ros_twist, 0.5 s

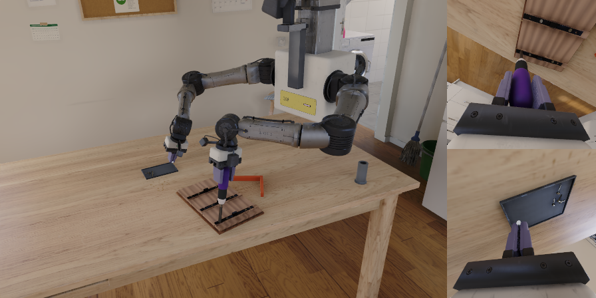R 577 -296 54, 26 -28 -92, 94 -16 31, 2. L 628 184 187, 17 0 -99, -99 -2 -17, 34. Base. Camera 1193 998 763, -52 -74 -43, -81 59 -4

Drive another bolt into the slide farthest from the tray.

right_twist: {linear: {x: -0.022, y: 0.083, z: 0.031}, angular: {x: 0.45, y: -0.54, z: 0.01}}
right_gripper: {position: 0.004}
left_twist: {linear: {x: -0.061, y: 0.006, z: -0.010}, angular: {x: -0.02, y: -0.35, z: 0.00}}
left_gripper: {position: 0.001}
cmd_vel: {linear: {x: 0.000, y: 0.000}, angular: {z: 0.000}}
